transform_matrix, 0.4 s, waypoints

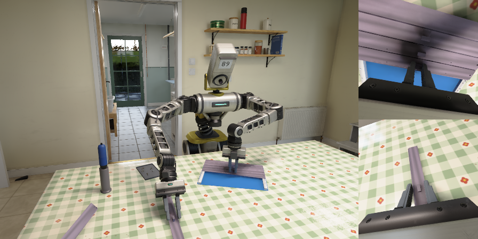R 666 -442 21, 71 -3 -71, -5 -100 0, 30. L 422 -70 28, 0 0 -100, 52 86 0, 17. Base. Camera 1320 -600 554, -93 26 -25, 27 96 0
right matrix: 0.704 -0.047 0.708 0.666 -0.033 -0.999 -0.033 -0.442 0.709 0.000 -0.705 0.021; gripper: 0.030
left matrix: -0.857 0.516 0.001 0.422 0.516 0.857 0.000 -0.070 -0.001 0.001 -1.000 0.028; gripper: 0.017
base: 0.000 0.000 0.000

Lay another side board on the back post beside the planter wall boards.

right matrix: 0.712 -0.055 0.700 0.666 -0.042 -0.998 -0.036 -0.442 0.701 -0.004 -0.713 0.021; gripper: 0.000
left matrix: -0.862 0.506 0.001 0.422 0.506 0.862 -0.003 -0.070 -0.002 -0.002 -1.000 0.025; gripper: 0.000
base: 0.001 0.000 0.000
